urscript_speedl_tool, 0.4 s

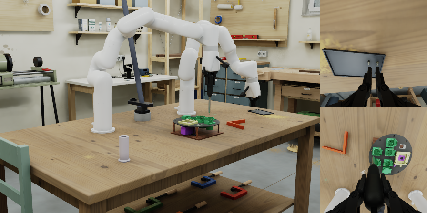R 261 227 1985, 0 100 -2, -68 -1 -74, 31. L 621 439 2505, 13 99 9, -57 0 82, 8. Camera 498, 0 18 98, 100 0 0

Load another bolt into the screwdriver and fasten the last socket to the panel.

speedl(in_tool([0.000, 0.000, 0.000, 0.00, 0.00, 0.00]), a=5) # right
rq_move(255) # right
speedl(in_tool([-0.030, 0.012, 0.008, 0.00, -0.08, 0.01]), a=5) # left
rq_move(229) # left
